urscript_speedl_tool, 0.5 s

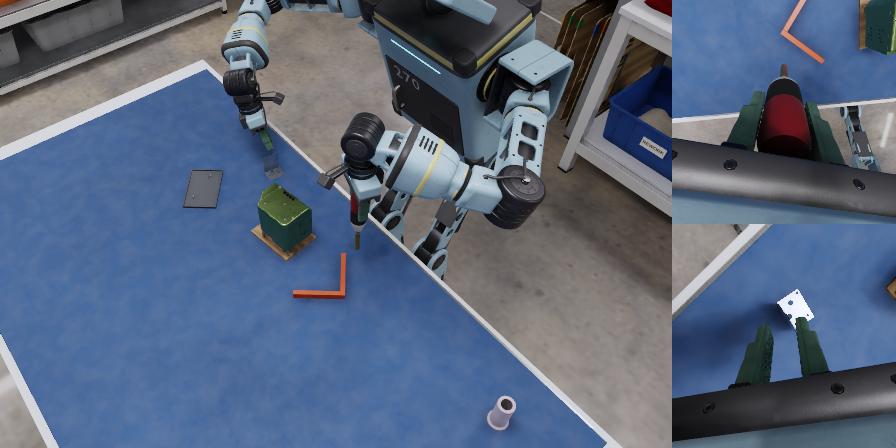R -188 1230 1286, 30 95 -13, 17 -19 -97, 24. L 57 1001 845, 0 100 -1, -32 1 95, 37. Base. Camera 1329, 1 78 63, 100 -1 0

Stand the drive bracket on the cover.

speedl(in_tool([0.002, 0.017, 0.007, 0.32, -0.33, -0.46]), a=5) # right
rq_move(200) # right
speedl(in_tool([0.000, 0.000, 0.000, 0.00, 0.00, 0.00]), a=5) # left
rq_move(191) # left
set_base([0.000, 0.000, 0.000])
